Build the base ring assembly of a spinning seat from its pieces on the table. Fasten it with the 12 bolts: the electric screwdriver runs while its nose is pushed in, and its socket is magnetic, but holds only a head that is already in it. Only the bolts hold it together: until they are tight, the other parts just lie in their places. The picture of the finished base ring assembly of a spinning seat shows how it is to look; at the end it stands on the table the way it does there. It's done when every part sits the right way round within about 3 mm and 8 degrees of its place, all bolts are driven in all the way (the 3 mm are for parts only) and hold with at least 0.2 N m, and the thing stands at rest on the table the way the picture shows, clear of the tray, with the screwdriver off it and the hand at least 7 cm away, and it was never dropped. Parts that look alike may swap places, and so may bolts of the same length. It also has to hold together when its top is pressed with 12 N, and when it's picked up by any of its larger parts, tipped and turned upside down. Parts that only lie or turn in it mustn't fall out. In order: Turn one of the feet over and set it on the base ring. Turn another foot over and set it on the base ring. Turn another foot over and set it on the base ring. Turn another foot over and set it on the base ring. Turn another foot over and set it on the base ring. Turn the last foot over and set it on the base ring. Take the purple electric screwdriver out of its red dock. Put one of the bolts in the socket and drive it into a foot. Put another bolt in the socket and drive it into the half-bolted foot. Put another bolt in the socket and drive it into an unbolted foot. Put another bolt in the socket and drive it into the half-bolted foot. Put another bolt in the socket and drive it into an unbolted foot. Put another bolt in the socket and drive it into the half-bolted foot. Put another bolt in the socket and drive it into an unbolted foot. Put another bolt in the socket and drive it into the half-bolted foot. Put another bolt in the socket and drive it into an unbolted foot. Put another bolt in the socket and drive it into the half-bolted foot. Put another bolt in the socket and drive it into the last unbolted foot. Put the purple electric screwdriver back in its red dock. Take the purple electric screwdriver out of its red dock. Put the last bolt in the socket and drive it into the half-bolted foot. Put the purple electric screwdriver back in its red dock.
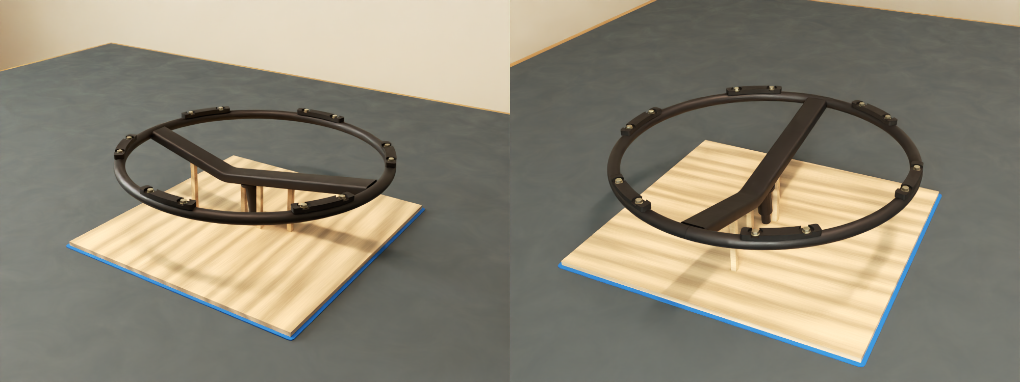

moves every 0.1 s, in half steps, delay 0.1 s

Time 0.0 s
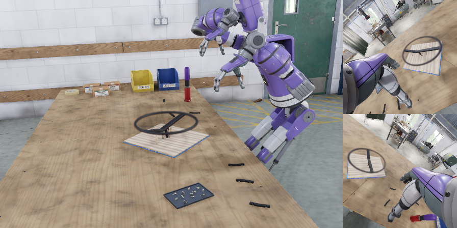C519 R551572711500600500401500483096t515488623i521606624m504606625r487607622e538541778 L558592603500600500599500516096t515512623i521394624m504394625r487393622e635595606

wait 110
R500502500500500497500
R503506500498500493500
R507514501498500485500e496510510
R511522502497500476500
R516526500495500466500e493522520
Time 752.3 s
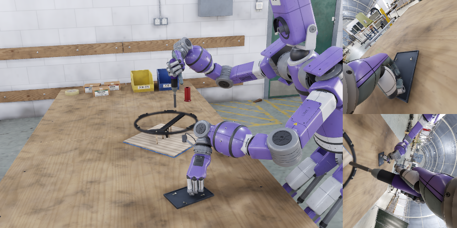C519 R488578609423540449557506418000t566595579i521540586m505531574r489524555e564597674 L515663508500600500532500595002t517466607i518440608m506457574r490459566e583611487

Li500505500
Li500505500
Li500505500
Lt500499500i500505500
Lt500497500i500503500
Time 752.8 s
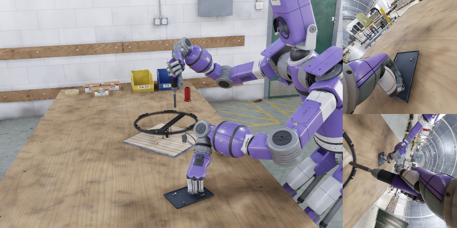C519 R488578609423540449557506418000t566595579i521540586m505531574r489524555e564597674 L515663508500600500532500595000t517461607i519447608m506457574r490459566e583611487

Lt500496500e514536518
L503498500t501498498i501502498r500500499
L503494500t501498497i501504497m500500498r500500498
L498490499t501497498i501505497m500500497r500500497
L497486500
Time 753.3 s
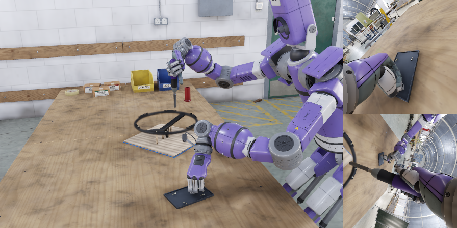C519 R488578609423540449557506418000t566595579i521540586m505531574r489524555e564597674 L515662508500600500532500595000t518461606i519448607m506457572r490459564e585615488

L500486500i501505498m500500498r500500498
L503486500t500495498m500499498r500500498
Lt500494497i501506496m500500498r500499498
Lm500500498r500499498
Lt500493496i501507495m500500498
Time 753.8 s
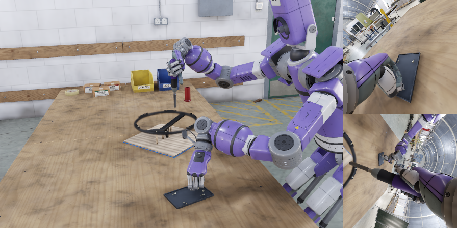C519 R488578609423540449557506418000t566595579i521540586m505531574r489524555e564597674 L515659508500600500532500595000t518460606i519448608m506457569r490459561e585614488

Li502508495m500499498r500500498
Lt501492496m500499498
Lt501491495i502509494m500500498
Lr500499499
Lt501490494i502510493m500500498r500499499
Lr500499498
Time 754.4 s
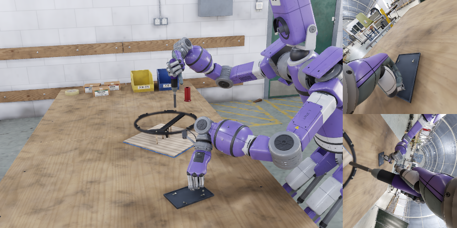C519 R488578609423540449557506418000t566595579i521540586m505531574r489524555e564597674 L515659508500600500532500595000t518460606i519448608m506456566r490458559e585614488

Lt501489493i502511492
Lt501488493i502512492m500500499
Lm500500498r500500499
hold
Li503512491m500499499
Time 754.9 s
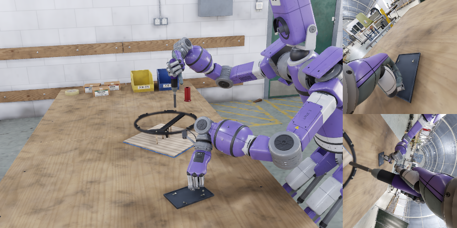C519 R488578609423540449557506418000t566595579i521540586m505531574r489524555e564597674 L515659508500600500532500595000t517460606i519448608m506456563r490457557e585614488

hold
Li503512491r500499499
Lt502488493
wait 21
L500494500
L500482500
L502466501501506498500
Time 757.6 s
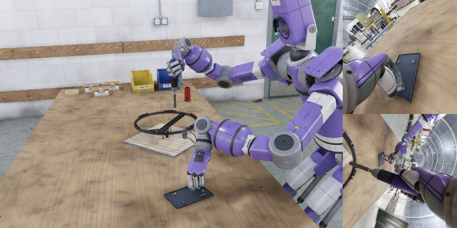C519 R488578609423540449557506418000t566595579i521540586m505531574r489524555e564597674 L515658508500600500532500595000t517460606i519448608m506455563r490456555e585614488

L512452505505526494500
L520446507511546491500
L526448507516560488500e528466444
L527450508518566486500
L530454511519568485500
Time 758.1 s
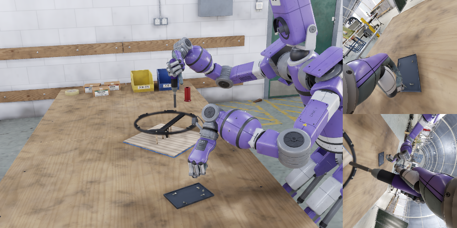C519 R488578609423540449557506418000t566595579i521540586m505531574r489524555e564597674 L521645510510599507565488575000t517460606i519448608m506455563r490456555e590607477

L531454514518570486500i503513490
L529456512516570488500
L525458514515570492500
L520462520514570496500e521474473
L514470526511570502500
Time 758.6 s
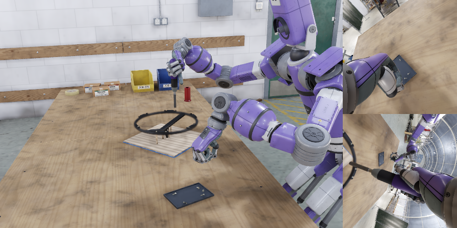C519 R488578609423540449557506418000t566595579i521540586m505531574r489524555e564597674 L528634514524597509594475521000t517460606i519448608m506455563r490456555e596600468

L508476531509572508500
L504482535508568512500
L501486538508568518500t502489494
L497490540509566524500
L496496541507566528500
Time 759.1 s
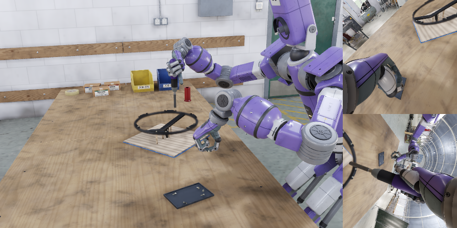C519 R488578609423540449557506418000t566595579i521540586m505531574r489524555e564597674 L529630523514599502591488460000t518460607i519448608m506455563r490456555e599600466

L496500541506564529500
L494500543506564532500
R498498496 L490500542508562536500
R496500486501502496500 L484500539508560539500
R491500468499504492500 L481500537507560541500
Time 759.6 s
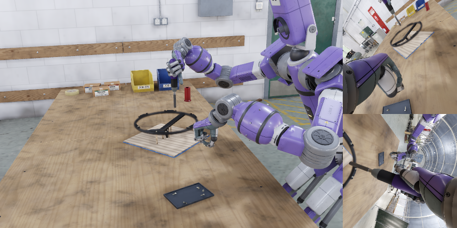C519 R488578608424541450557506418000t566595579i521540586m505531574r489524555e563597673 L525630534487599507555513418000t518460607i519448608m506455563r490456555e601604468

R482502444499506486500 L477500536507556543500
R473504425499510480500 L474500533509554548500
R469506411500512479500 L471500527509550550500
R467508402499512477500 L468498525509548553500
R467506402499512477500 L466500523509546556500
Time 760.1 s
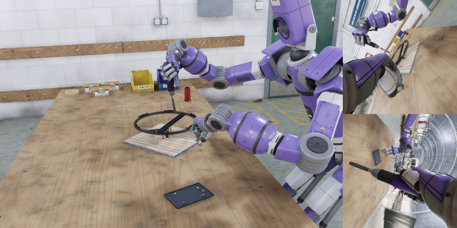C519 R481580589427552455550496414000t566595579i521540586m505531574r489524555e554595660 L517629543455585527502532405000t518460607i519448608m506455563r490456555e599611473

R465506403497512476500 L462500522511544557500
R464504405497514476500 L460502521512542559500
R463506406499514477500 L459500517512540559500
R463504403500512476500 L461500517512538559500
R466504406499512477500 L466500515513534552500e459508549
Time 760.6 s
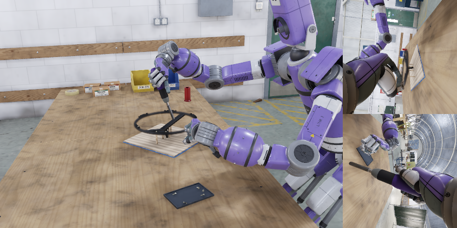C519 R472583564435566462539485409000t566595579i521540586m505531574r489524555e544588639 L506627549435551556452529417000t518460607i519448608m506455563r490456555e593620486

R469508414499510480500 L472500513510526538500
R477516429498510485500 L481500507504516525500
R493528457498506490500 L492500503t501489494
R509534481
R515530495
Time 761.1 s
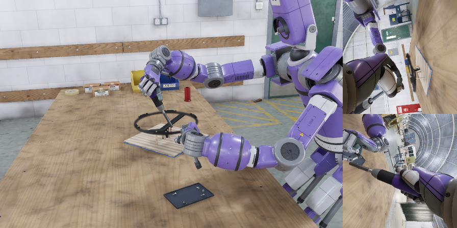C519 R468588549440572465531480407000t566595579i521540586m505531574r489524555e542584625 L502627551435535567436522426000t518460607i519448608m506455563r490456555e587620491

R514522496501500498500m501503491
L500500500
R504502498
hold
hold
hold
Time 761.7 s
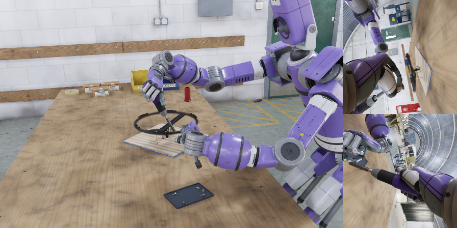C519 R470592549440572465531481407000t566595579i521540586m505531574r489524555e543588626 L502627551435536567437522426000t518460607i519448608m506455563r490456555e587620491

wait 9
Li503513489
L497498500
L489494498500500503500
L483490498
L486486498
L492488501
L494486500
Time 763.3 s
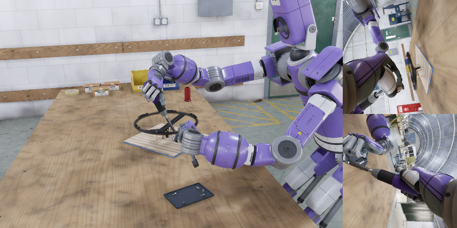C519 R470592549440572465531481407000t566595579i521540586m505531574r489524555e543588626 L499625551434535567436522426000t518460607i519448608m506455563r490456555e584618493

L496488502
L497492500
hold
L500498500
hold
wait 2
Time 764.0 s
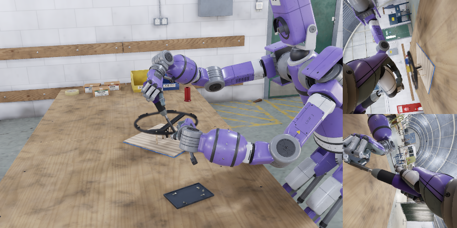C519 R470591549440572465531481407000t566595579i521540586m505531574r489524555e543588626 L498623551434535567436521426000t518460606i519448608m506455563r490456555e584617493

hold
L499500502
L499500504
L499500504496496502500t501489495
L500500503490486502500
L502498501487478502500
L502498501487472502500
L500498503486472504500
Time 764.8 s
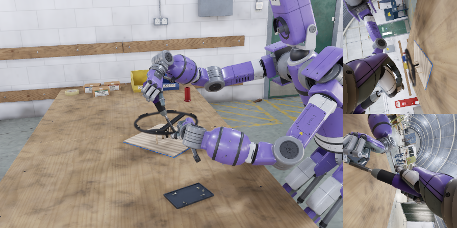C519 R470591549440572465531481407000t566595579i521539586m505531574r489524555e543588626 L498623551427538557445515418000t518460607i519448608m506455563r490456555e589619489

L499500502486472504500
L499500502486476504500
L502500501490480502500e513492479
L502500501494488500500
hold
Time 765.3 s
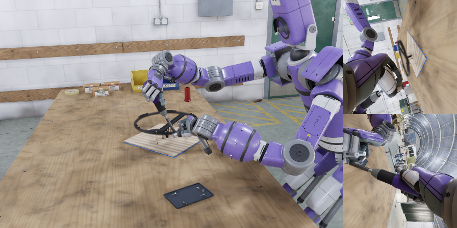C519 R470592549440572465531481407000t566595579i521539586m505531573r489524555e543588626 L498623551416541535464505407000t518460607i519448608m506455563r490456555e593619484

hold
hold
hold
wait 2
L499500502496494502500
L499500502492486503500
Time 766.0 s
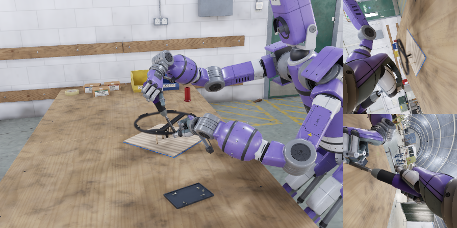C519 R470592549440572465531481407000t566595579i521539586m505531573r489524555e543588626 L498624551415541533465504406000t518460607i519448608m506455563r490456555e593619484

L500498503487478502500
L500498503487474502500
L500498503486472504500
L500500503486472504500
L500500503487474502500
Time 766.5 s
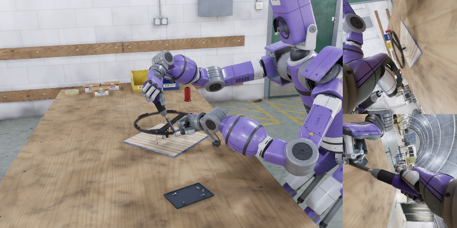C519 R470591549440572465531481407000t566595579i521539586m505531574r489524555e543588626 L497623550409541508487492401000t518460607i519448608m506455563r490456555e594618482

L499500502490480502500
L499498502493486502500
L498498499
hold
hold
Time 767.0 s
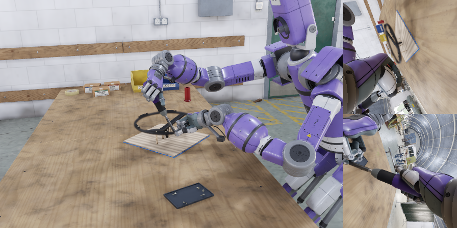C519 R470591549440572465531481407000t566595579i521539586m505531573r489524555e543588626 L497623550409540497498487401000t518460607i519448608m506455563r490456555e594620485

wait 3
L500500500501502496500
L500498500504508490500
L498496499505510486500t500490495
L500494500504508480500
L500496500501504477500
